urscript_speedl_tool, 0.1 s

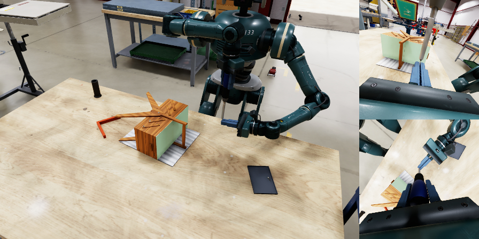R 198 504 892, 1 100 1, 50 1 -87, 35. L 209 699 889, -89 13 43, 43 0 90, 2. Base. Camera 860, 1 61 79, 100 -1 0

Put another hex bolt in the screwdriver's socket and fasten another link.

speedl(in_tool([0.009, -0.001, -0.003, 0.00, 0.00, 0.00]), a=5) # right
rq_move(252) # right
speedl(in_tool([0.000, 0.000, 0.000, 0.00, 0.00, 0.00]), a=5) # left
rq_move(255) # left
set_base([0.000, 0.000, 0.00])
